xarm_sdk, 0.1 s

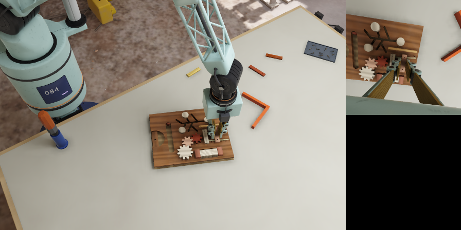R 668 456 50, 1 1 -100, 44 90 2, 17. Base. Camera 1094 -7 1103, -47 29 -83, 54 84 -1
arm.set_servo_cartesian([668.2, 456.1, 50.2, 179.1, 0.4, 154.0])
arm.set_gripper_position(81)
base.move(0.0, 0.0, 0.0)

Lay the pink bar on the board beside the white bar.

arm.set_servo_cartesian([667.8, 455.4, 49.2, 179.6, 0.4, 154.0])
arm.set_gripper_position(155)
